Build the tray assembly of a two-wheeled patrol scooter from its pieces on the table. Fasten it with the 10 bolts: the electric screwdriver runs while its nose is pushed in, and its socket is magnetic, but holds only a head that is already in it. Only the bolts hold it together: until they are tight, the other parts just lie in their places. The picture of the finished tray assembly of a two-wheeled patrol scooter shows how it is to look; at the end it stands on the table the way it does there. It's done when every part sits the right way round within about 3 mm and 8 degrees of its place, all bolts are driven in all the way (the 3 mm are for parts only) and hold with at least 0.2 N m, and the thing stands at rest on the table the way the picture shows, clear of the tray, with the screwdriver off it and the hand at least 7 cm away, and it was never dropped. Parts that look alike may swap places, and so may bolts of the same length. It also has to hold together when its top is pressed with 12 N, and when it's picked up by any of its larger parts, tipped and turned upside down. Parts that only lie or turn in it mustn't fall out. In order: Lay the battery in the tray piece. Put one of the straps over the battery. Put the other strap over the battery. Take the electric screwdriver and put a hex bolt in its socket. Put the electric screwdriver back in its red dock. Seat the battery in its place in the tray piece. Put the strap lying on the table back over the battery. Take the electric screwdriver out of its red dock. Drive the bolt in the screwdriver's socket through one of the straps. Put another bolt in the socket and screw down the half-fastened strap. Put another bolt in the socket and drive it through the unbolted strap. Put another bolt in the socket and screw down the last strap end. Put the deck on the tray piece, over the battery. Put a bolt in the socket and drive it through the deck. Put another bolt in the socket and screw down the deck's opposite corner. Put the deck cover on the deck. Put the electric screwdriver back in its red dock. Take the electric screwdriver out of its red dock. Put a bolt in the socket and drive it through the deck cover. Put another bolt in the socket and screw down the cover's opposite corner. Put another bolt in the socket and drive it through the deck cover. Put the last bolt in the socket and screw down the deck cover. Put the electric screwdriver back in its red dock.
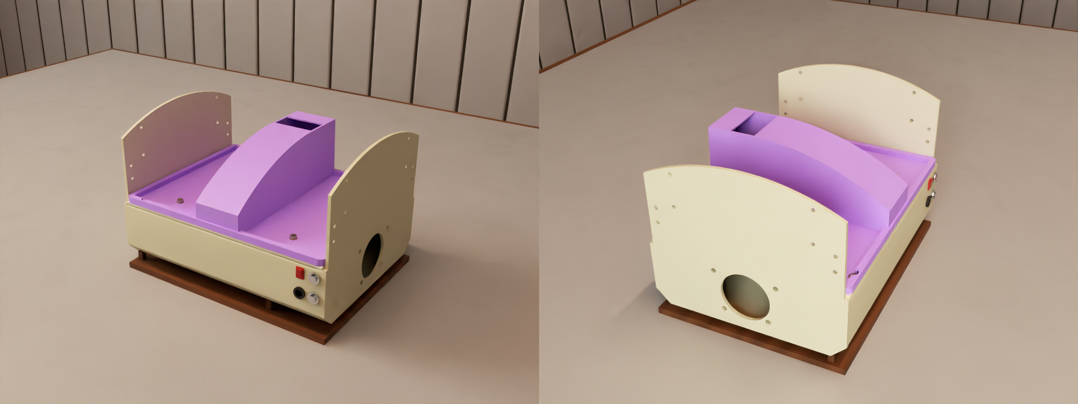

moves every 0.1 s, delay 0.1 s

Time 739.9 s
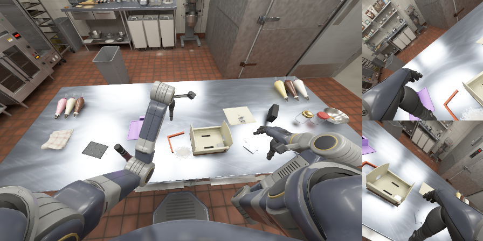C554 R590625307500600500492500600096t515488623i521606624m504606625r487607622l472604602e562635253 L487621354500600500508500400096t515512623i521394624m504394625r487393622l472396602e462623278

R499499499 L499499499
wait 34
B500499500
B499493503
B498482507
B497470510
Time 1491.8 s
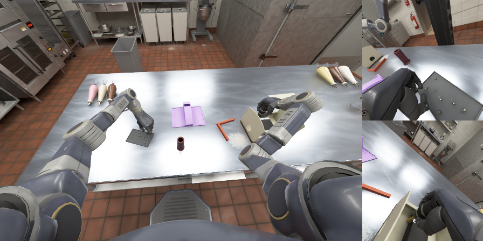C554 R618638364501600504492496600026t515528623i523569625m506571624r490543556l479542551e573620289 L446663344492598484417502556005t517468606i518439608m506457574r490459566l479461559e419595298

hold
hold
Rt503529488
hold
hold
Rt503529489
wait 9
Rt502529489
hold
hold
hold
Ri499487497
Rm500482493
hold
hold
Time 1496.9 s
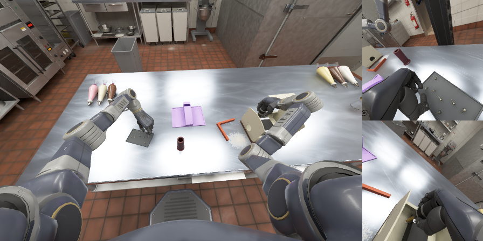C554 R618638364501600504492496600026t515528623i524568625m507571624r490543556l479542551e573620289 L446663344492598484417502556005t517468606i518439608m506457574r490459566l479461559e419595298

hold
hold
hold
hold
hold
hold
hold
hold
hold
Rt503529489
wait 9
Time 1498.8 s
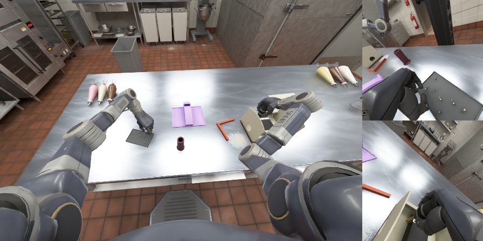C554 R618638364501600504492496600026t515528623i524568625m507571624r490543556l479542551e573620289 L446663344492598484417502556005t517468606i518439608m506457574r490459566l479461559e419595298

L500501498
R499505498 L498504495
R499501498 L497508492
R499495498 L495512490
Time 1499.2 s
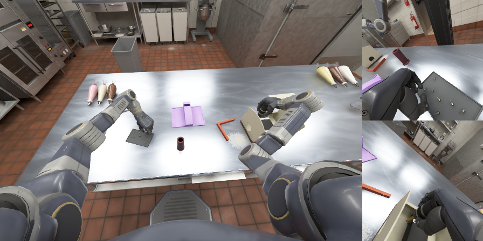C554 R618637364501600504492496600026t515528623i524568625m507571624r490543556l479542551e573619289 L445665342492598484417502556005t517468606i518439608m506457574r490459566l479461559e418596297

R499491498 L494515490
R499489498 L496513492
R499487498501500500500 L498510494
L499507497
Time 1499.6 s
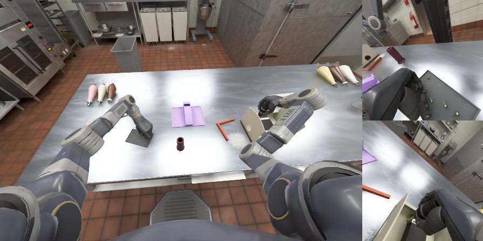C554 R618634363500600503491497600026t516528623i524568625m507571624r490543556l479542551e573618289 L443671339492598484417502556005t517468606i518439608m506457574r490459566l479461559e417599294

L500505499
R500498499
Li500499500
L500504498t500501502
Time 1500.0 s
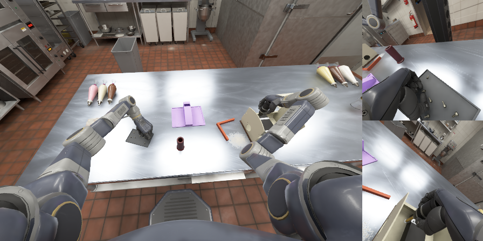C554 R618633363500600504491496600026t516528623i524568625m507571624r490543556l479542551e573618290 L443672339492598484417502556004t518467605i518439607m506457574r490459566l479461559e417599295

Li500499501
hold
Lt499502503
Lt499496502i500504501
Lt499496501
Li500505500
Li501505500
